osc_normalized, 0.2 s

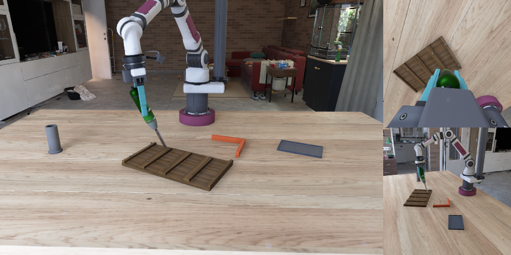R 398 -168 166, -4 8 -100, -91 -42 0, 35. Camera 1231 17 410, -94 -3 -34, -3 100 0

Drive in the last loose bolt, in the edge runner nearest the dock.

[0.000, 0.000, 0.000, 0.000, 0.000, 0.000, 0.36]
